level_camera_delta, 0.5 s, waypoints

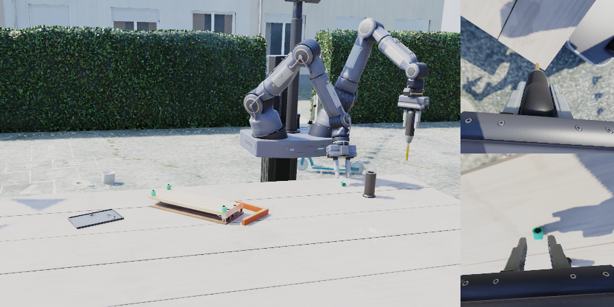R 462 496 1731, 3 92 -40, 100 1 9, 32. L 769 307 1868, 0 100 0, -69 0 73, 36. Base. Camera 538, 0 23 97, 100 -2 0

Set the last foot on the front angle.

R503500502500501498500 L500499500500500500484 B500500500
